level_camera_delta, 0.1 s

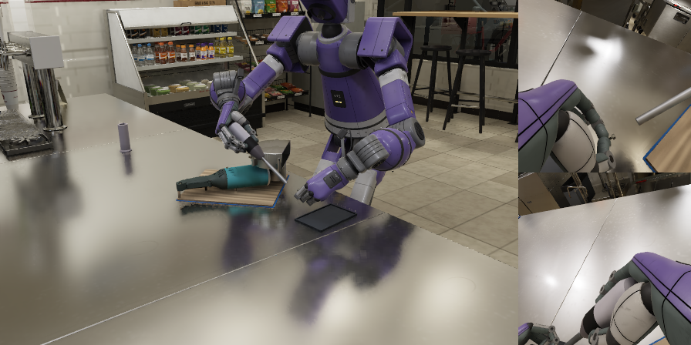R -40 375 1261, 67 62 -41, -68 28 -68, 29, tips 14 22 124, 23 66 125, 6 67 126, -10 43 55. L 98 503 1192, -51 63 59, 64 -18 75, 0, tips 18 -39 106, 19 -51 108, 7 -45 63, -10 -43 56. Base. Camera 572, -1 34 94, 100 2 0

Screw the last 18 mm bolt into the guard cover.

R506506496500500500485t504531490i499487496m500484493r500500500 L492500502504494501501t501489494i503513490m500500500r500501500
